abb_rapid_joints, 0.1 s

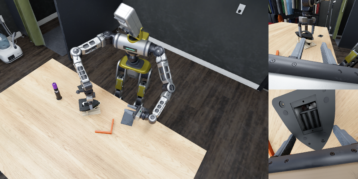R joints 84 35 -105 83 87 -71 107, 496 -185 854, 0 0 -100, -84 -54 0, 103. L joints 42 34 -46 57 143 -85 71, 485 133 938, -10 -99 0, -98 10 -14, 44. Torso joints 435. Base. Camera 1326 433 2222, -62 -19 -76, -35 94 5
T_ROB_R: MoveAbsJ [84.2,35.2,-105.3,83.3,87.0,-71.0,106.9], vmax, fine, tool0;
T_ROB_R: g_MoveTo 103.0;
T_ROB_L: MoveAbsJ [41.6,34.4,-45.7,57.2,142.9,-85.0,70.5], vmax, fine, tool0;
T_ROB_L: g_MoveTo 43.9;
Set_torso [434.7];
Set_base [0.0,0.0,0.0];

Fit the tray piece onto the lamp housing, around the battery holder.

T_ROB_R: MoveAbsJ [85.0,34.7,-107.0,85.3,87.1,-70.0,110.4], vmax, fine, tool0;
T_ROB_R: g_MoveTo 99.3;
Set_base [-0.1,-0.1,0.0];
